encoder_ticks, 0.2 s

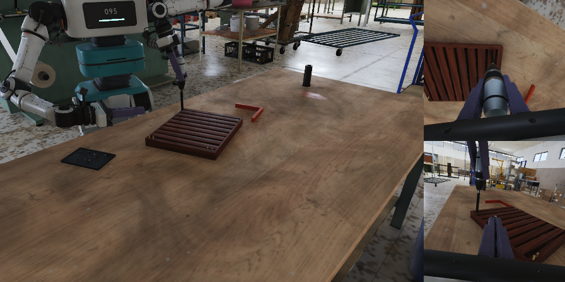R joints 23 32 -38 85 -56 62 -90, 440 -10 100, 0 99 -11, 100 0 0, 2. L joints 105 40 -100 130 -94 97 -42, 377 195 184, 21 26 -94, -77 64 0, 37. Torso joints 337. Base. Camera 1524 -322 559, -77 44 -47, 49 87 0
2314,2414,1617,3014,1408,2750,1019,2,3246,2502,908,3523,978,3153,1570,37,337,0,0,2048

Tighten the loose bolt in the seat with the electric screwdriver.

2315,2413,1617,3013,1408,2750,1020,0,3241,2502,904,3523,972,3149,1571,0,337,0,0,2048
